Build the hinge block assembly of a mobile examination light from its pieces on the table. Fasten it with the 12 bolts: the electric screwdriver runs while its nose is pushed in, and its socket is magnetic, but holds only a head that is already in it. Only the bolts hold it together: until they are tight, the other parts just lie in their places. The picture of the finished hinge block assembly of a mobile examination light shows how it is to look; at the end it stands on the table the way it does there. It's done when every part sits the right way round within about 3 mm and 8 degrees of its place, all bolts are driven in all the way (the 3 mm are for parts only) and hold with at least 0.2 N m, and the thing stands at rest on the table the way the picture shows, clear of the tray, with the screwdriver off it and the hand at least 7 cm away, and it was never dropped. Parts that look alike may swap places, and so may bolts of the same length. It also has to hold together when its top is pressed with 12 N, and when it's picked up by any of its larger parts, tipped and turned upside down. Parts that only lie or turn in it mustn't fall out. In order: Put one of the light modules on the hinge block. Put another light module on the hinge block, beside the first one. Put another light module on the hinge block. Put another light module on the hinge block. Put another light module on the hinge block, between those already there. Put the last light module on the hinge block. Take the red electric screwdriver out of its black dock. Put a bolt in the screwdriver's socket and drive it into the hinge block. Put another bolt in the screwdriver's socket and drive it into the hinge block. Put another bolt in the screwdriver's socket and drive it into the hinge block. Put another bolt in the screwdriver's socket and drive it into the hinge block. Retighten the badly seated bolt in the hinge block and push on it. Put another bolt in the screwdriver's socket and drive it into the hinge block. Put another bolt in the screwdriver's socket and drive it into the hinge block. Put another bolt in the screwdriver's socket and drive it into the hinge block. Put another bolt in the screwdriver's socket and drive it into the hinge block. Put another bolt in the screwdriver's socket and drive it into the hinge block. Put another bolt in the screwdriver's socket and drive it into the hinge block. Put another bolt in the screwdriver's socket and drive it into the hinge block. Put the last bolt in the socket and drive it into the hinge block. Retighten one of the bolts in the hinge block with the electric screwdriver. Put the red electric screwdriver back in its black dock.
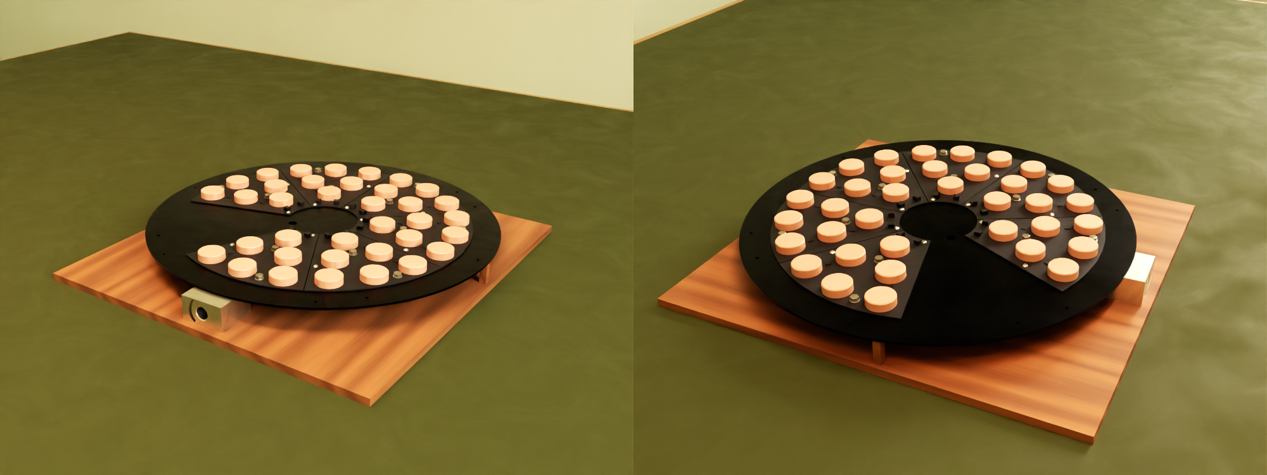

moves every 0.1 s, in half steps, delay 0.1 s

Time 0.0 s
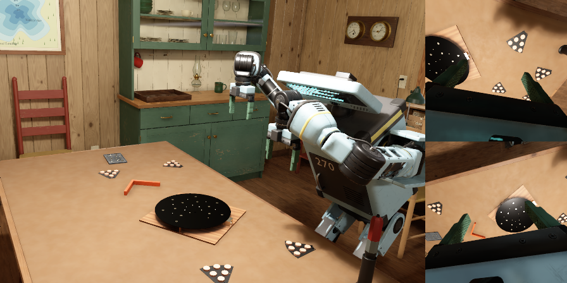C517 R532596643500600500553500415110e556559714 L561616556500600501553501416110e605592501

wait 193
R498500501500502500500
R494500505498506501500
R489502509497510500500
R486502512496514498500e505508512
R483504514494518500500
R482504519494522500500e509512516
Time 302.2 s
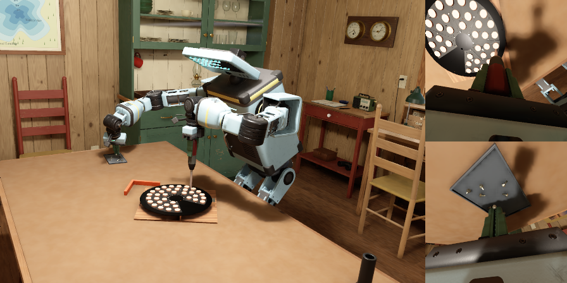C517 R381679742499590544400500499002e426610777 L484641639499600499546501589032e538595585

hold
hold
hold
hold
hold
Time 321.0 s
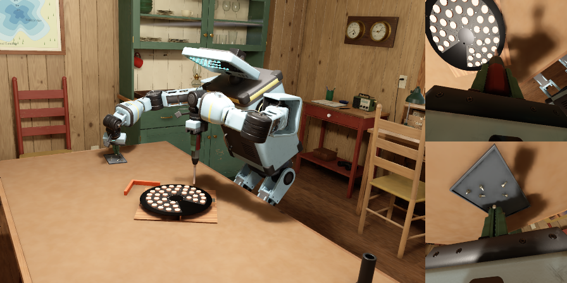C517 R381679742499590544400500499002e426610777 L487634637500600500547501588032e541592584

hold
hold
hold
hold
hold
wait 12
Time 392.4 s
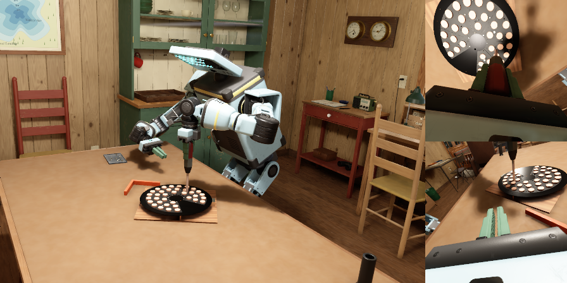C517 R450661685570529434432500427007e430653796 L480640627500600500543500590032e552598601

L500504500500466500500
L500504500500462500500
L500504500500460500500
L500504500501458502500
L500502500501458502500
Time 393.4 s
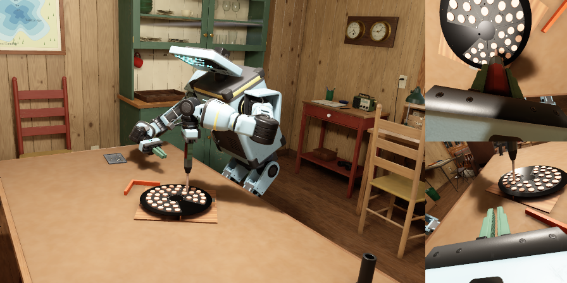C517 R450661685570529434432500427007e430653796 L480640627500600500469500595032e552598601

L500504500500458500500
L500504500500458500500
L500502500500464500500
L500502500500470500500
L500502500500482500500
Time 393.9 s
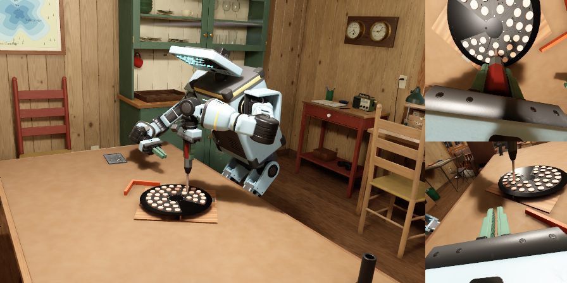C517 R450661685570529434432500427007e430653796 L480640627500600500437500578032e552598602

hold
hold
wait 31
L500500500
L500498500
L500496500500504500500
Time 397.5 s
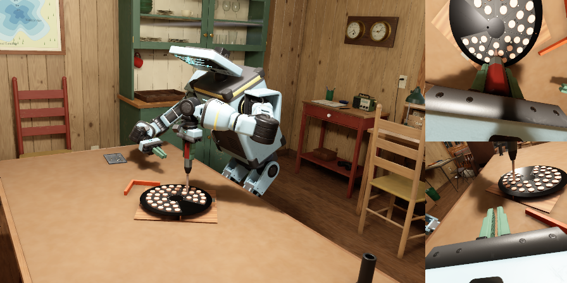C517 R450661685570529434432500427007e430653796 L480640627500600500435501576032e552598602

L500494500500510500500
L500492500500522500500
L500492500500542500500
L500492500500556500500e502492499
L500492500500560500500
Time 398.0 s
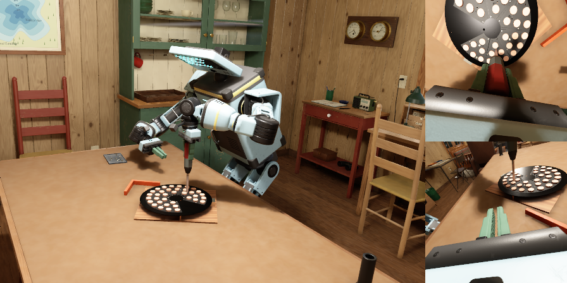C517 R450661685570529434432500427007e430654796 L480640627500600500461500592032e552598601

L502492499500562500500
L502494499500562500500
L502500499500560500500
L500500500500560500500
L500500500500560500500
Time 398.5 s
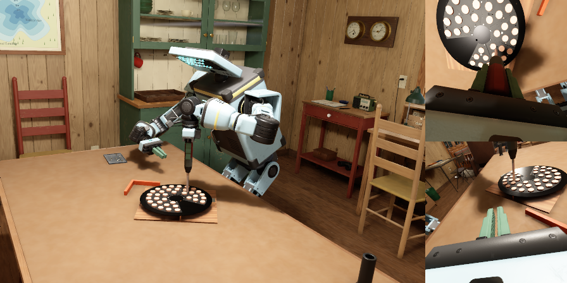C517 R450661685570529434432500427007e430654796 L480639626500600500519500598032e552598601

L500498500500560500500e503496500
L502498499500556500500
L502500499500544500500
L500502500500528500500
L498500501500514500500
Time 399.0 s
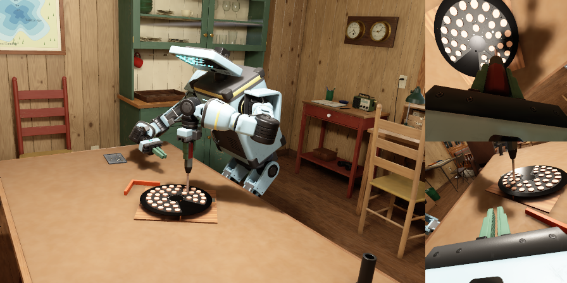C517 R450661685570529434432500427007e430653796 L481640626500600500560500580032e552598601

L500502503
L500502503
L498502504
hold
L498502504500494500500
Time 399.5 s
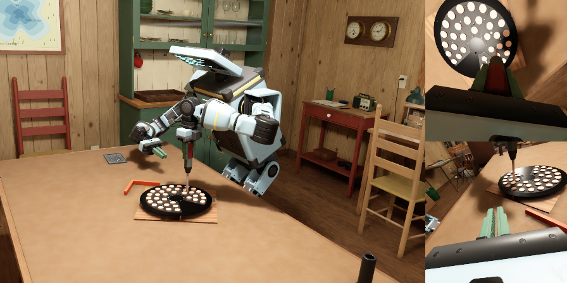C517 R450661685570529434432500427007e430653796 L480640627500600500561500579032e551598602

L498502504500480500500
L498502501501466502500
L500504500503452500500
L500504500503442500500
L501504502501438502500e504496499
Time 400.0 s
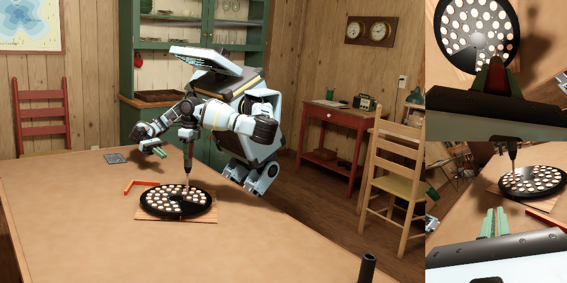C517 R450661685570529434432500427007e430653796 L480640627501600499529500596032e551599602

L501504502501438502500
L498502501501438502500
L498502501503438500500
L498504501503438500500
L500504500501442502500
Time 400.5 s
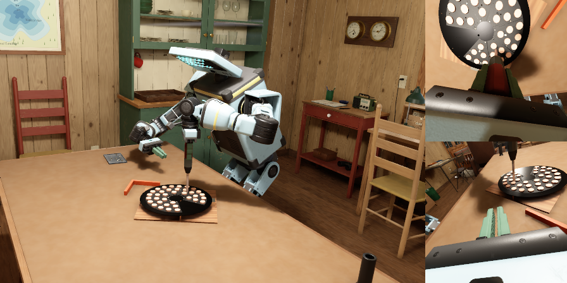C517 R450661685570529434432500427007e430654796 L480640627501600499471501596032e551598601

L500504500501450502500
L500502500501464502500
L500502500501482502500
hold
hold
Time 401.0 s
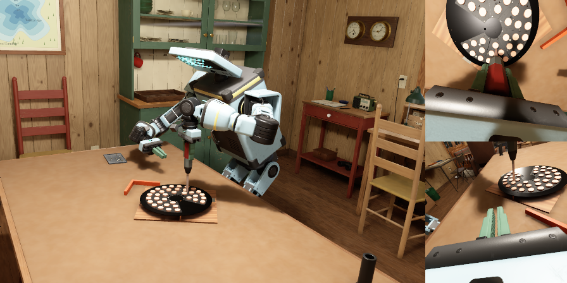C517 R450661685570529434432500427007e430654796 L480640627500600499446501584032e552599601

hold
hold
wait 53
L498498501
L498496501501504502500
L500492500501510502500
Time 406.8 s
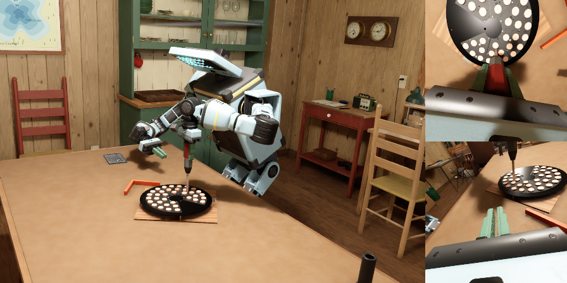C517 R450661685570529434432500427007e430654796 L480640627500600499447501585032e551599601

L500492497504526502500e508492501
L503492495505546503500
L506492492505558506500
L508496491505562506500
L505492490504562507500
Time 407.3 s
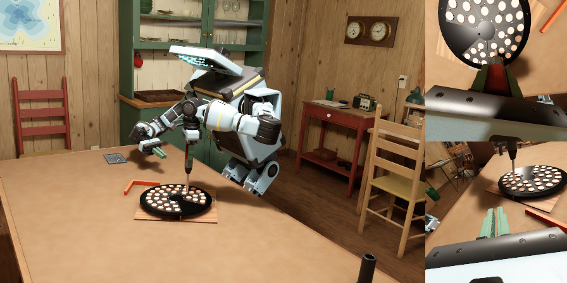C517 R450661685570529435432500427007e430653796 L481640625497600504488495599032e556599601

L505494490502562506500
L505494490501564507500
L508500491502562509500
L508500491504562510500
L506498492504562510500e516498500
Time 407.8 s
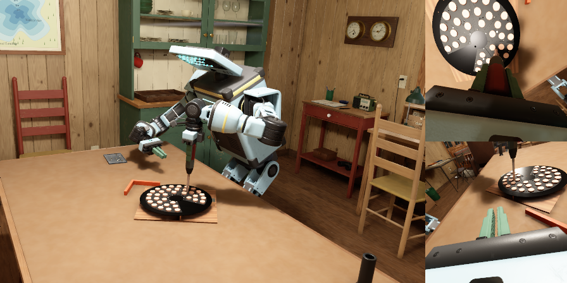C517 R450661685570529434432500427007e430653796 L483640622493599510546494589032e560600601

L505498493501556510500
L503498495499546508500
L502496496500528506500
L502500499501510502500
hold
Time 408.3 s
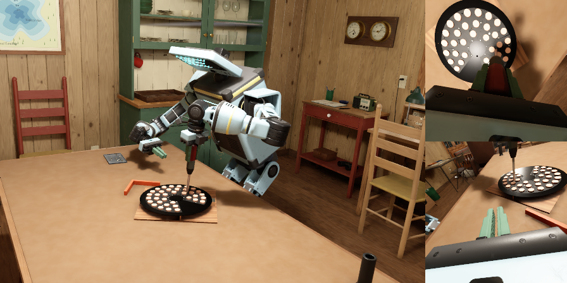C517 R450661685570529434432500427007e430654796 L484640621491599514574497567032e563600601

L500500500
L500502500
L500502500
L500502500
L498502501
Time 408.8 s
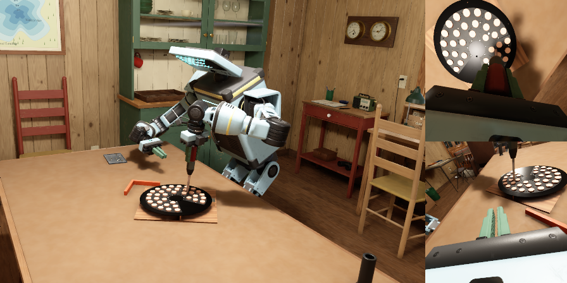C517 R450661685570529434432500427007e430654796 L484640621491599514574497567032e563600601

L498502504
L498502504
L497502503
L497502503500502500500
hold
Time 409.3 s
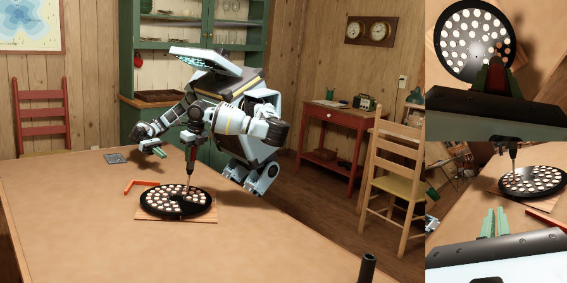C517 R450661685570529434432500427007e430654796 L483640622492599513574497567032e562600601

hold
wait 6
L498502504500492500500
L495502507500484497500
L494502508498476494500
L492502509496468493500
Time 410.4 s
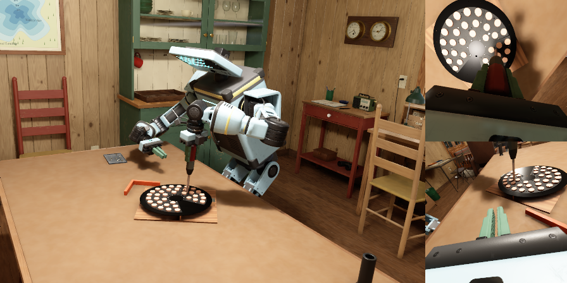C517 R450661685570529434432500427007e430654796 L483640622493599511569496573032e560600601

L495502510498462494500
L495502510498460494500
L494502508498460494500e487492501
L495502507498458494500
L495502507497456497500
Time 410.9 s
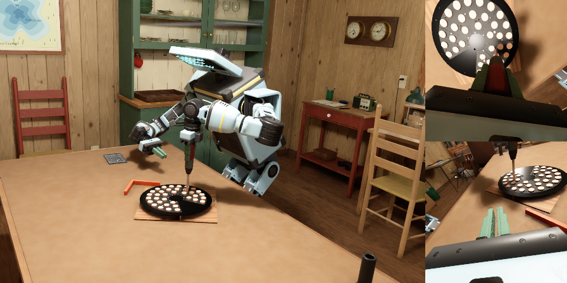C517 R450660685570529434432500427007e430653796 L481640625497600505538496592032e555599601

L495504507497458497500
L497502505497458497500
L495504504497456497500
L497504503499456498500
L498504501499458498500
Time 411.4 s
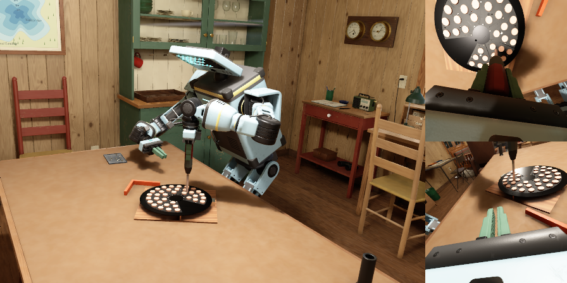C517 R450661685570529434432500427007e430653796 L480640626499600501498499600032e552599602

L498502501500458500500
L498502501500456500500
L498502501499460498500
L498502501499466498500e497494500
L498504501500476500500
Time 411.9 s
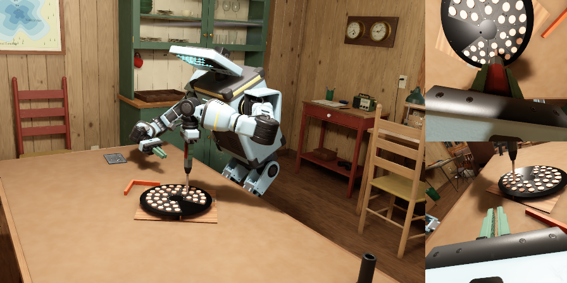C517 R450661685570529434432500427007e430653796 L480640627500600500461500592032e551598602

hold
L500502500
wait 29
L500504500
L500506500
L499506498
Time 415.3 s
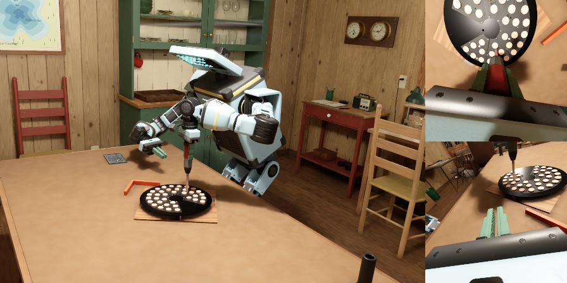C517 R450661685570529434432500427007e430653796 L480640627500600500454500589032e551598602

L499508498
hold
L500508500
hold
hold
hold
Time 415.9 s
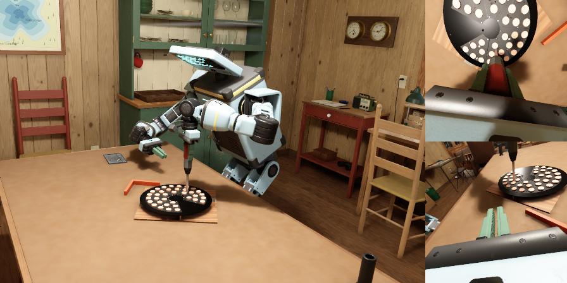C517 R450661685570529434432500427007e430653796 L480641627501600500454500589032e551598602

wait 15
L499506498
L500506497
hold
hold
L500506500
hold
hold
hold
L500508500
hold
hold
L499506498
hold
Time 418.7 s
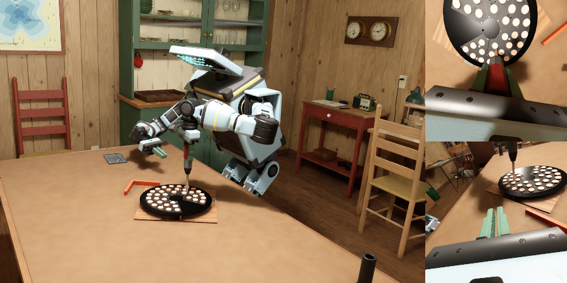C517 R450661685570529434432500427007e430653796 L480641627501600500454500589032e551599602

hold
hold
hold
L500506497
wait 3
L502508499
hold
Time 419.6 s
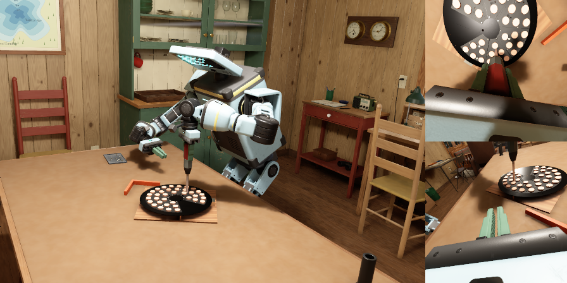C517 R450661685570529434432500427007e430653796 L480641627500600500454500589032e552599602

hold
L500506500
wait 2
L500508500
L498508501
hold
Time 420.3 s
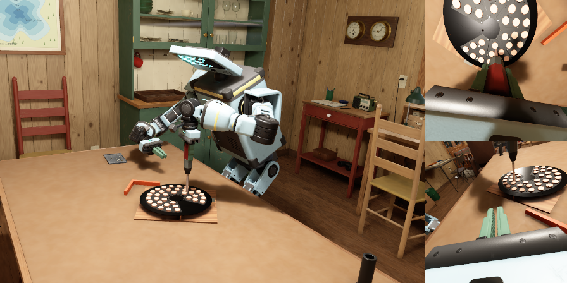C517 R450661685570529434432500427007e430653796 L480641627500600500454501589032e551599602

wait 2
L499506498
hold
L499506498
hold
L500506497
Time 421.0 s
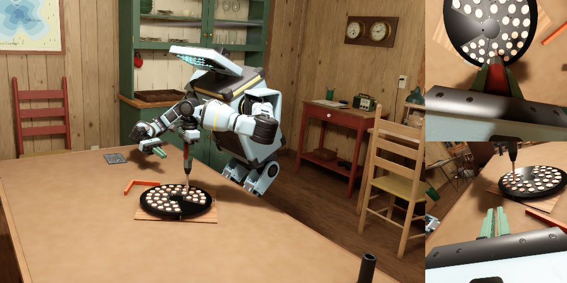C517 R450661685570529434432500427007e430653796 L480641627501600500454500589032e551599602

hold
hold
hold
hold
hold
L500506500
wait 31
L500504500
L500500500
